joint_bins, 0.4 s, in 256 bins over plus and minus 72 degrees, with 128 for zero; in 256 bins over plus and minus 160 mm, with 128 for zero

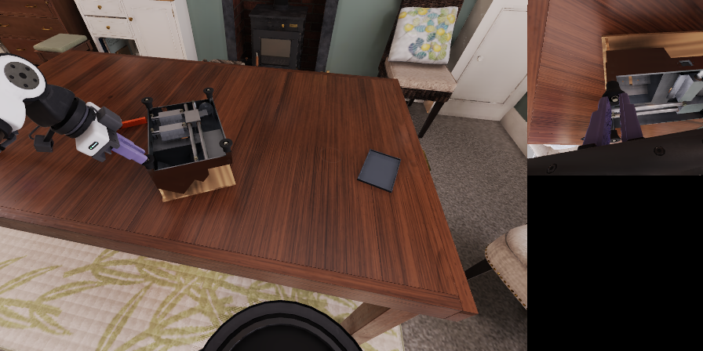R joints -106 93 73 97 61 89 -126, 581 357 168, 33 -36 -87, 76 66 1, 12. Torso joints 507. Base. Head 11 48. Camera 247 15 537, 66 13 -74, 19 -98 0

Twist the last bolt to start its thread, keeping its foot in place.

128 129 127 127 127 129 128 28 128 128 128 128 128 128
